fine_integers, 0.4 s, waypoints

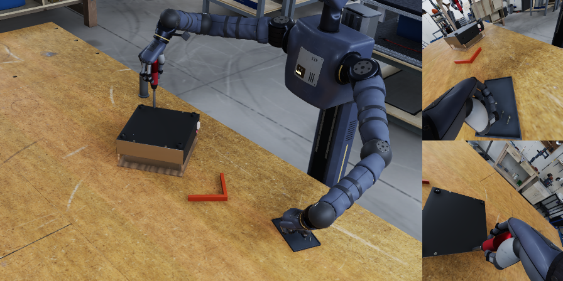R 608 -292 245, -9 -3 -100, 97 22 -9, 22, tips 15 29 123, 24 66 124, 6 67 124, -10 42 56, -22 42 51. L 505 441 17, -27 -5 -96, -17 99 0, 0, tips 18 -39 106, 19 -51 108, 6 -45 63, -10 -43 56, -22 -42 51. Base. Camera 1475 1273 1152, -49 -67 -55, -83 56 6
60761,-29216,24507,-19275,-24133,1221,2228,1524,2913,12334,2357,6615,12446,590,6666,12427,-985,4237,5649,-2165,4158,5094,50482,44117,1653,2391,-28515,379,0,1835,-3896,10588,1925,-5122,10783,632,-4467,6284,-993,-4273,5617,-2188,-4176,5102,0,0,0

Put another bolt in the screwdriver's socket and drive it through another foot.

60870,-29238,24794,-19303,-24154,1179,730,1735,4736,11798,2236,5890,12242,575,5968,12199,-989,4206,5610,-2107,4083,5138,50465,42577,1963,2690,-27959,722,0,2035,-4996,9988,2132,-4023,9985,630,-4473,6327,-1008,-4214,5636,-2152,-4166,5130,0,1,-3
